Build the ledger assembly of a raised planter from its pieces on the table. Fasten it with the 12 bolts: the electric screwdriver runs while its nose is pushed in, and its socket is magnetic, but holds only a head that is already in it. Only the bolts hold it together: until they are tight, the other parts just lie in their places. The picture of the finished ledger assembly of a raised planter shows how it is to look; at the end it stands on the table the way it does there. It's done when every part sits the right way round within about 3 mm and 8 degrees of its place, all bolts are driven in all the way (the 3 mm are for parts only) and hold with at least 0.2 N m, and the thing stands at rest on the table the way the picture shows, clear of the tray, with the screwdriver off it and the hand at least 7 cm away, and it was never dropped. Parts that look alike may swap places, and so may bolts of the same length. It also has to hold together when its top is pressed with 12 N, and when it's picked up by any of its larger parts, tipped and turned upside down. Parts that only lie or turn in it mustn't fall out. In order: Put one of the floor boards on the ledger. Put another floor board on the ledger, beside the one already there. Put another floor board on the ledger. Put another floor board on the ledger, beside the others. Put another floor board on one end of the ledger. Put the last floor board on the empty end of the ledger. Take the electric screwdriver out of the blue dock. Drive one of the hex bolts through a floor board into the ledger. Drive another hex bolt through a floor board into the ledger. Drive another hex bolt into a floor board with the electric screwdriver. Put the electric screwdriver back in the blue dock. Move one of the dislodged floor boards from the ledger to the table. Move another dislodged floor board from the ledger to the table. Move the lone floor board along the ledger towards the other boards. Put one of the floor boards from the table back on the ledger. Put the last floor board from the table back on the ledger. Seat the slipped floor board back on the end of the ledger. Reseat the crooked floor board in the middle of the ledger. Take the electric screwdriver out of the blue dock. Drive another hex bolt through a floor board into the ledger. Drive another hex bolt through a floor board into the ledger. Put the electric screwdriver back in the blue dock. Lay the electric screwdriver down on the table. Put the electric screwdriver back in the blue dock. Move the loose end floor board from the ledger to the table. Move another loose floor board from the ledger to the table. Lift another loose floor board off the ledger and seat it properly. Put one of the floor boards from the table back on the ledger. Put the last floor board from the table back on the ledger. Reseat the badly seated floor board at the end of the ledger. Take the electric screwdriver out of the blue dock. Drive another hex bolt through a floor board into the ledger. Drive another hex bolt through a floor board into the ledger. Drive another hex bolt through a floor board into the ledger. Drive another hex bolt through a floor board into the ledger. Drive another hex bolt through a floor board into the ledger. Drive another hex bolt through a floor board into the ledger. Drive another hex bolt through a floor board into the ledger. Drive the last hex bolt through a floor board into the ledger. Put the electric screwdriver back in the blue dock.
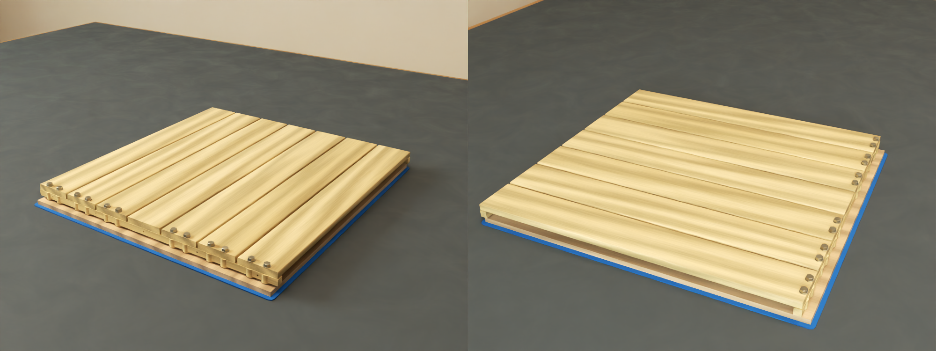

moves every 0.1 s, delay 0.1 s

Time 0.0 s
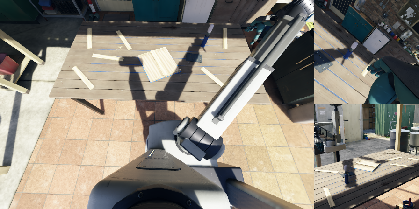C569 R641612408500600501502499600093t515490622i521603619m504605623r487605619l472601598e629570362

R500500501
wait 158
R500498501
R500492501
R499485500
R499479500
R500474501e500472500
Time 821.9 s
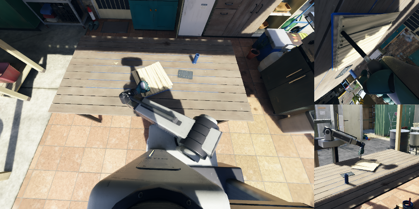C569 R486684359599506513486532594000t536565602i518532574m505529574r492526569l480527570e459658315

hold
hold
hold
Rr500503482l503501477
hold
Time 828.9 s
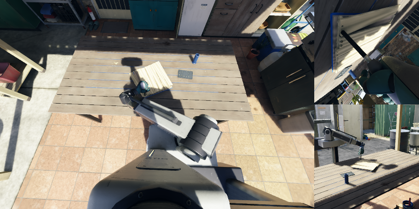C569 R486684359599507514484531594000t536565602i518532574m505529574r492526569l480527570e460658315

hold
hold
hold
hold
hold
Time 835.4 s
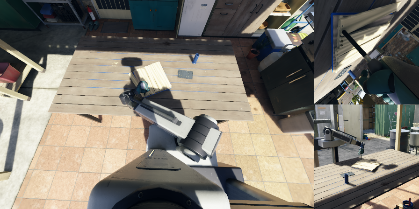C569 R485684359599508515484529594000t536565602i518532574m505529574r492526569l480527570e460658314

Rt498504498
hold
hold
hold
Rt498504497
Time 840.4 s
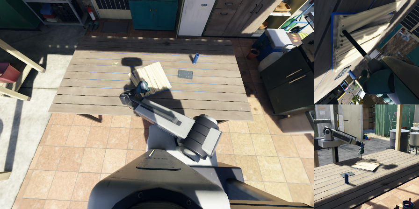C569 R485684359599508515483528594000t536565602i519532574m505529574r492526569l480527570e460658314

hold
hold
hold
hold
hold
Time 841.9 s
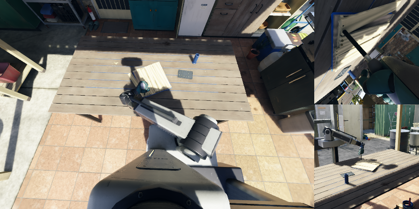C569 R485684359599508515483528594000t536565601i519532574m505529574r492526569l480527570e460658314

hold
hold
hold
Rr499503484
Rt498504499
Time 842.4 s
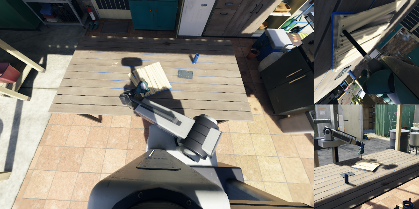C569 R485684359599508515483528594000t536565601i519532574m505529574r492526569l480527570e460658314

hold
Rt498504498
hold
hold
Rl501501478
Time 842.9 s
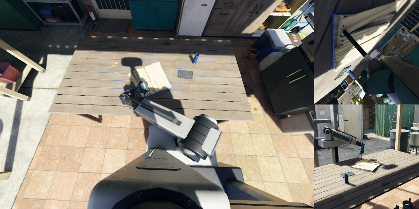C569 R485684359599508515483529594000t536565602i519532574m505529574r492526569l480527570e460658314

hold
hold
hold
hold
Rl502501478
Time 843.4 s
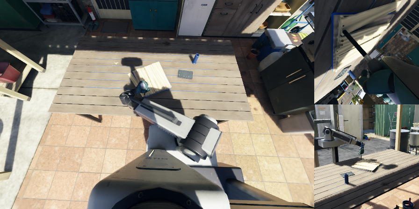C569 R485684359599508515483529594000t536565602i519532574m505529574r492526569l480527570e460658314

hold
hold
hold
hold
hold
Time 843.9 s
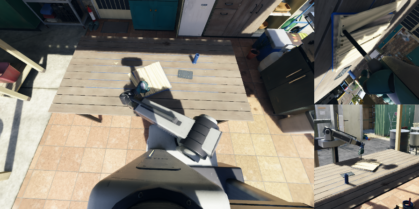C569 R485684359599508515483529594000t536565602i519532574m505529574r492526569l480527570e460658314

hold
hold
hold
hold
hold
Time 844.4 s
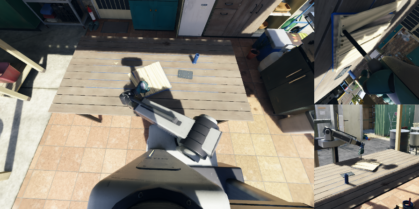C569 R485684359599508515484529594000t536565602i519532574m505529574r492526569l480527570e460658314

hold
hold
hold
hold
hold
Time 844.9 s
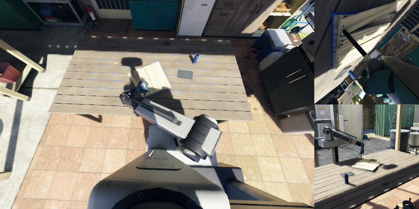C569 R485684359599508515484529594000t536565602i519532574m505529574r492526569l480527570e460658314

hold
hold
hold
hold
hold
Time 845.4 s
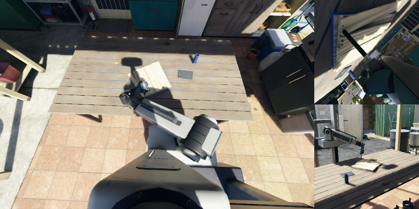C569 R486684359599508515483530594000t536565602i519532574m505529574r492526569l480527570e460658314

hold
hold
hold
hold
Rt498505497
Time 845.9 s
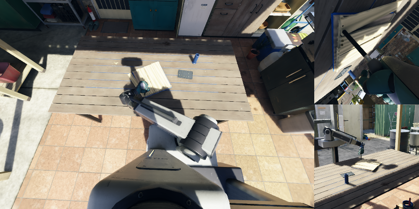C569 R485684359599507515484530594000t536565602i519532574m505529574r492526569l480527570e460658314

hold
Rl502501477
hold
Rr500503484
hold
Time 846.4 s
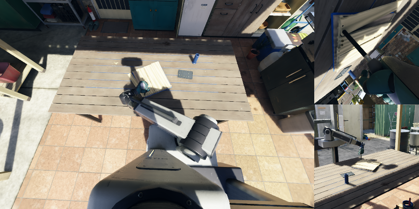C569 R485684359599508515484530594000t536565602i519532574m505529574r492526569l480527570e460658314

hold
hold
hold
hold
Rt499505497
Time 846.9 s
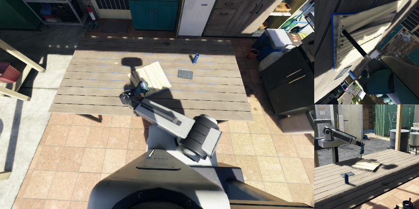C569 R485684359599507515484530594000t536565602i519532574m505529574r492526569l480527570e460658314

hold
hold
hold
Rr499503484
hold
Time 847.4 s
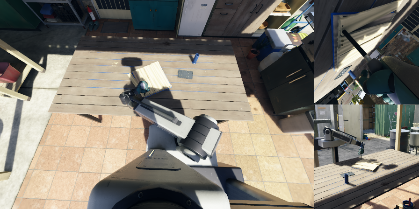C569 R486684359599507515484530594000t536565602i519532574m505529574r492526569l480527570e460658314

Rt498505497
hold
hold
hold
hold
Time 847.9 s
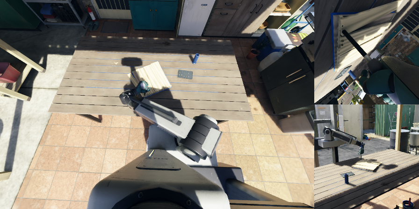C569 R486684359599507515484530594000t536565602i519532574m505529574r492526569l480527570e460658314

hold
hold
hold
hold
hold
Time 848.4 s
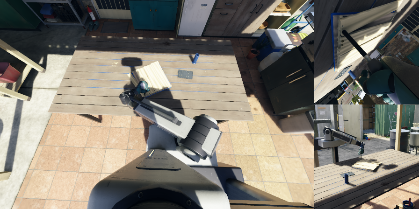C569 R485684359599507515484530594000t536565602i519532574m505529574r492526569l480527570e460658314

Rr500503484
hold
hold
Rl501501477
Rt498506497
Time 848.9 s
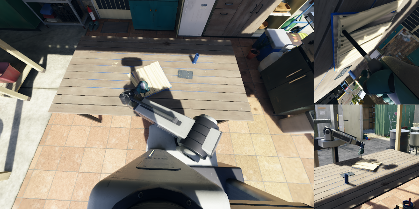C569 R486684359599507515484530594000t536565602i519532574m505529574r492526569l480527570e460658314

hold
Rl502501477
hold
hold
hold
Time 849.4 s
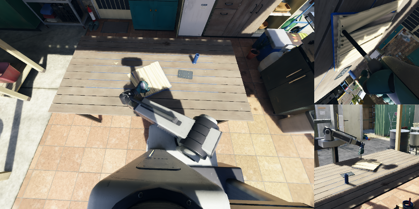C569 R485684359599507515484530594000t536565602i519532574m505529574r492526569l480527570e460658314

hold
Rt499506496r499503484
hold
hold
Rt498506496
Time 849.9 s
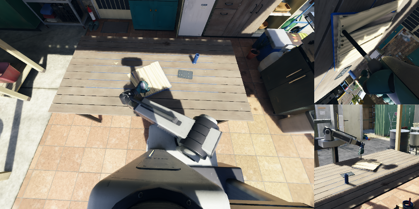C569 R486684359599507515484530594000t536565602i519532574m505529574r492526569l480527570e460658314

hold
hold
hold
hold
hold
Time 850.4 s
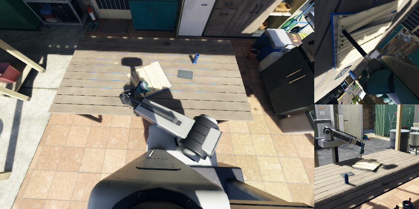C569 R486684359599507515484530594000t536565602i519532574m505529574r492526569l480527570e460658314

hold
hold
hold
hold
Rr500503484
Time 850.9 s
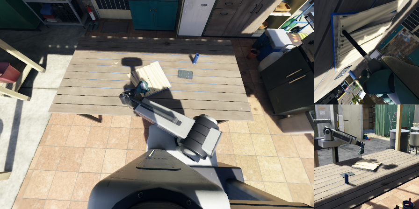C569 R485684359599507515484530594000t536565602i519532574m505529574r492526569l480527570e460658314

hold
hold
hold
hold
hold
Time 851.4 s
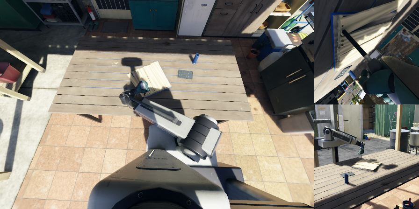C569 R485684359599507515484530594000t536565602i519532574m505529574r492526569l480527569e460658314

hold
Rt498505497
hold
hold
Rr499503484
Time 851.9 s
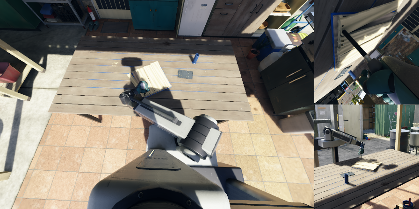C569 R486684359599507515484530594000t536565602i519532574m505529574r492526569l480527570e460658314

hold
hold
hold
hold
Rl503501477
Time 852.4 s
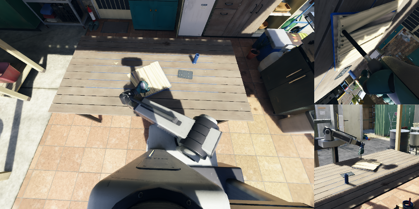C569 R486684359599507515484530594000t536565602i519532574m505529574r492526569l480527570e460658314

hold
hold
Rl502501477
hold
Rr500503484
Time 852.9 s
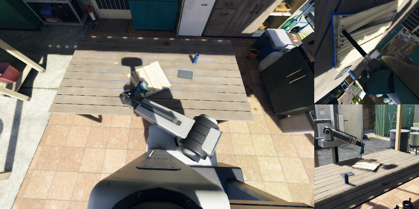C569 R486684359599507515484530594000t536565602i519532574m505529574r491526569l480527569e460658314

hold
hold
hold
hold
hold
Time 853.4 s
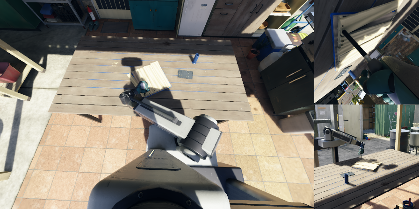C569 R486684359599507515484530594000t536565602i519532574m505529574r492526569l480527569e460658314

hold
hold
hold
Rt499506497
hold
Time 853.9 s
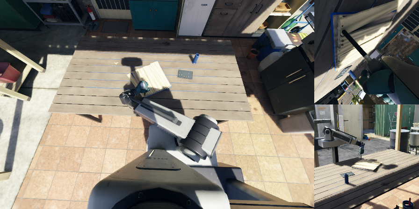C569 R485684359599507515484530594000t536565602i519532574m505529574r492526569l480527569e460658314

hold
Rr499503484
Rt498506496
hold
hold
